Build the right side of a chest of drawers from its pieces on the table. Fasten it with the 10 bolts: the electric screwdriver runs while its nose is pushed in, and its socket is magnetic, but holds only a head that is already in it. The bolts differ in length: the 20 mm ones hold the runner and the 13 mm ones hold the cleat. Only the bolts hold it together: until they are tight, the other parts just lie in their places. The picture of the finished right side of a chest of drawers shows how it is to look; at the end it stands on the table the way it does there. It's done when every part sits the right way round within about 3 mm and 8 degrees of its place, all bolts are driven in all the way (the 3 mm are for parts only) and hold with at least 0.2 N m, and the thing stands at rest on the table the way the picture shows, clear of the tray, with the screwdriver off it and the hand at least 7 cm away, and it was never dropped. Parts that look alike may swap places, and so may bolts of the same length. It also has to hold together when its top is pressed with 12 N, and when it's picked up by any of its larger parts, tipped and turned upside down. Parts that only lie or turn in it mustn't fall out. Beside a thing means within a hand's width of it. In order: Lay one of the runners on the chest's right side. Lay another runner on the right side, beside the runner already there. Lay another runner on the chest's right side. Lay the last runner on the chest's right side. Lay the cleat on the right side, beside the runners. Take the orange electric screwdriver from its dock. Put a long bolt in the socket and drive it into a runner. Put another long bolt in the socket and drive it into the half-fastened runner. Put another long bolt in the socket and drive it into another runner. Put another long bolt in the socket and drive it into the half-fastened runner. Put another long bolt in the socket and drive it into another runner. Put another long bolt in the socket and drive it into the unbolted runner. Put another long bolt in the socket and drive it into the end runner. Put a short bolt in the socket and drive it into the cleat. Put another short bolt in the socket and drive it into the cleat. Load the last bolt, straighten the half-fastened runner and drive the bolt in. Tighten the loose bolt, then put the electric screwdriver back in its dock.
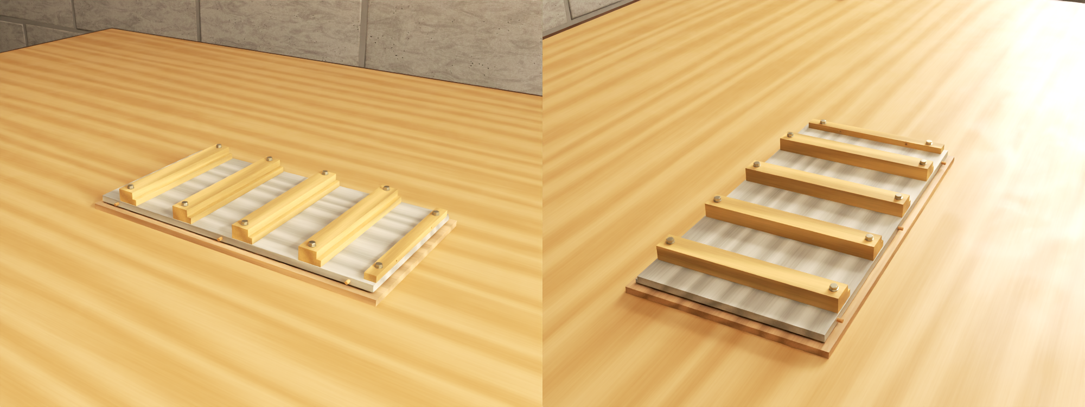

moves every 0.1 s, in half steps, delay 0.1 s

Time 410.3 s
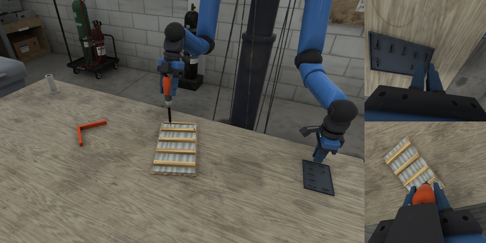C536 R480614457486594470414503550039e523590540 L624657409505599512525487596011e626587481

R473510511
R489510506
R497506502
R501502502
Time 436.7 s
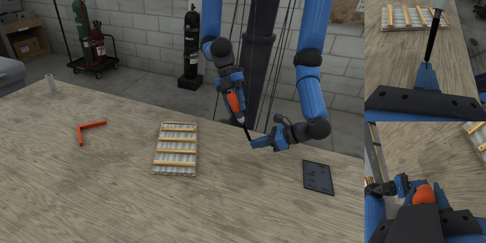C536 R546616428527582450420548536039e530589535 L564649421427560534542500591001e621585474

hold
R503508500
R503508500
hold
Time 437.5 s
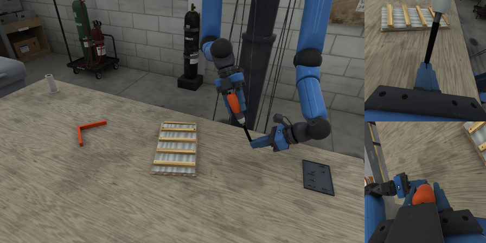C536 R547616428527582450420548536039e530589535 L564649421427559534542500591001e621585474

R498500501
hold
hold
hold
hold
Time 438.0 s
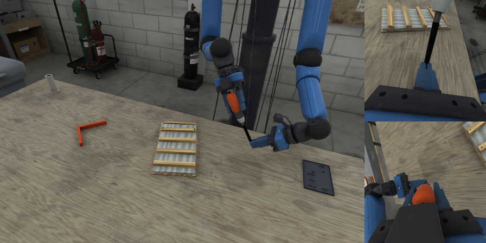C536 R546616429528582450421549536039e530589535 L564649421427559534542500591001e621585474

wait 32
L500498500501500502514
L500498500501500502510
hold
hold
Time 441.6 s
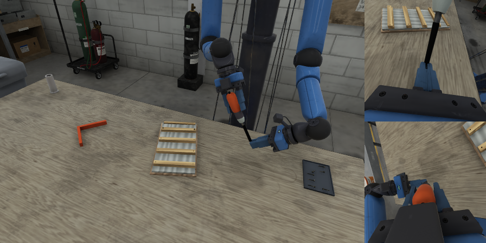C536 R547616429528582450421549537039e530589536 L564649421427559534542500591010e621584474

L501498502
R498494501 L504498502
R495490504 L510496497
R491486505498500501500 L521494491499500498500
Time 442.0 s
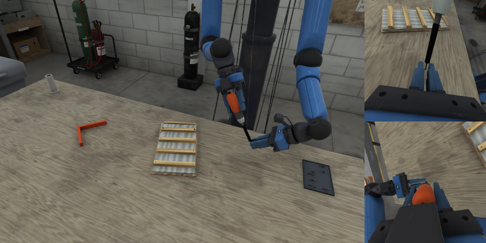C536 R546616429527583451420548537039e530589535 L564649421427559534542500591011e621584474

R479486509501498507500 L535496483495498491500
R461488512503494513500 L549504472492496483500
R440492517504490522500 L565510459489496476500
R418500521507486532500 L579512446485494468500
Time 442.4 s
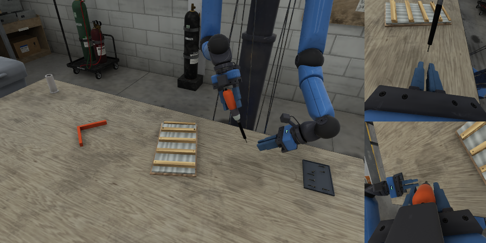C536 R541614431524584452417544535039e529589535 L571648417430564531541500591011e623584474

R407504524510484538500 L586514438483492462500
R403504528514482540500 L590516437482492461500
R409502526514482537500 L592514438479492460500
R422504520511486530500 L589514438479490460500
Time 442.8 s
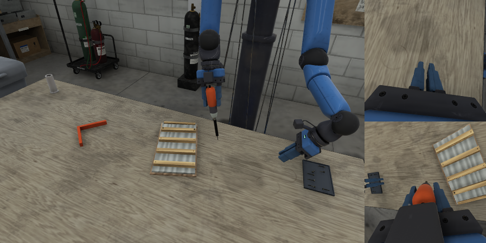C536 R522615436506592461405517526039e527589534 L590651404448584519536501593011e625583470

R444508516509490521500 L589514438479490460500
R469510512505494513500 L588516441479490460500
R487508505 L584514442480492462500
R497504502 L577510450481492466500
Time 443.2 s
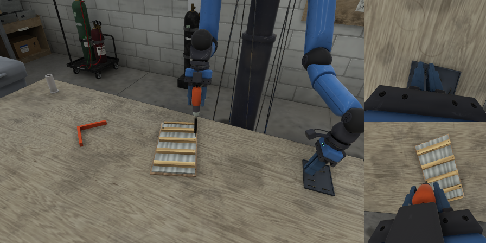C536 R509617440493594467402499519039e526589533 L610655390474597502530506595011e626582467

R498500501 L563506461485494474500
L541502475491496482500
L523500487494498489500
hold
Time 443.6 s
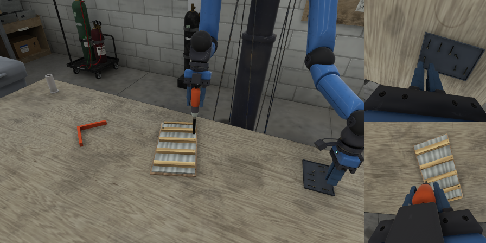C536 R508617440492594467402499519039e526589534 L623656381494599491527511596011e627581465

L503500500499500498500
hold
hold
hold
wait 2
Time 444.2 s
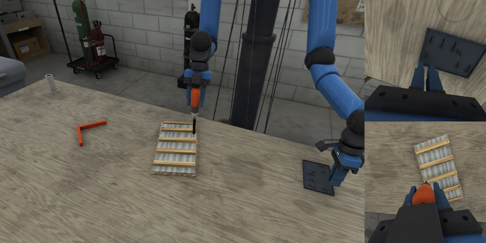C536 R508617440492594467402499519039e526589534 L625656381496599489528511595011e627581465

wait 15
R502502499
R502506499
R503506500
R503506500
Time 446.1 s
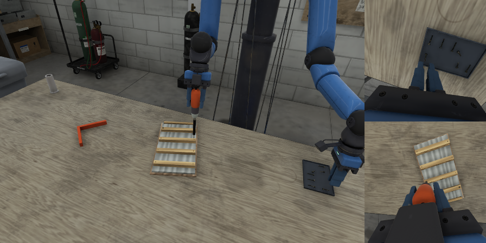C536 R508619440492594467402499519039e526589534 L625656381496599489528511595011e627581465

R501506502
R501506502
R502506499
R502506499
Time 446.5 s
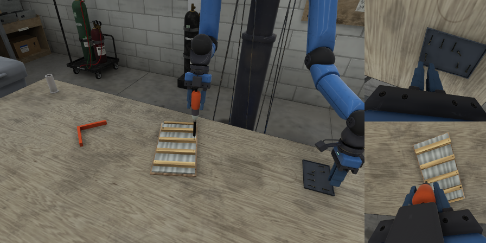C536 R509621440492594467402499519039e526589535 L625656381496599489528512595011e627581465

R502506499
R503506500
R503506500
R503506500
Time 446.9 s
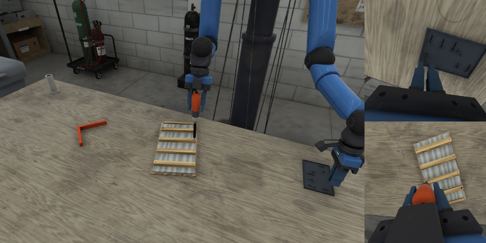C536 R509622439492594467402498519039e526589535 L625656381496599489528511595011e627581465

R503506500
R503506500
R503506498
R503508498
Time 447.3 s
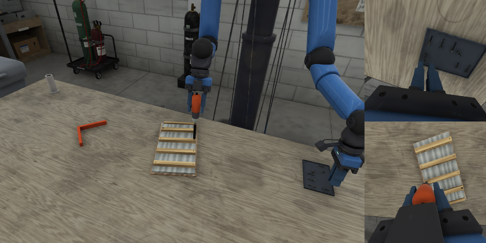C536 R509624439492594468402498519039e527589535 L625656381496599489528512595011e627581465

hold
L499500498
hold
hold
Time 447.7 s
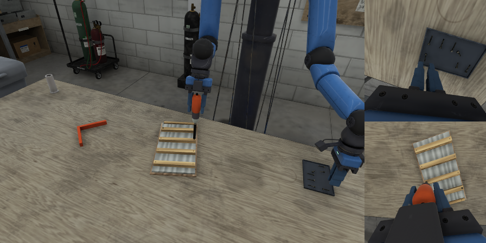C536 R509624439491594468402497519039e527589535 L625656381496599489528512595011e627581465

hold
hold
hold
hold
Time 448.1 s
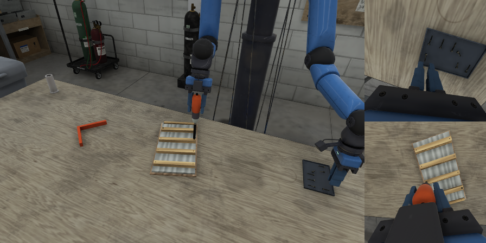C536 R509624439491594468402497519039e527589535 L625656381496599489528512595011e627581465

hold
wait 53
R503506500 L499506498
R501508502 L496512498
R498512501 L493518498500498500500
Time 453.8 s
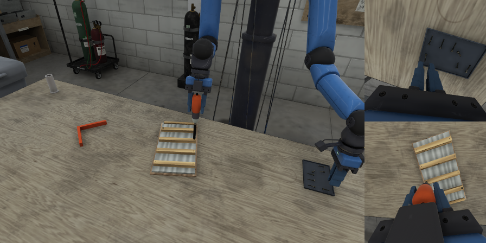C536 R509624439491594468402497519039e527589535 L624657381496599489528512595011e627580465

R498514501 L490524497
L489524496
L493520495
R500512500 L498516497500498500500
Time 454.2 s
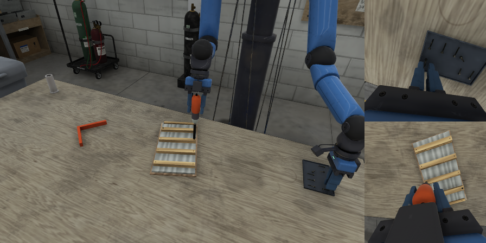C536 R509625440492594467402498519039e527589536 L623662380496599489527512596011e626579462

L499512498
L500508500
L499504498
hold
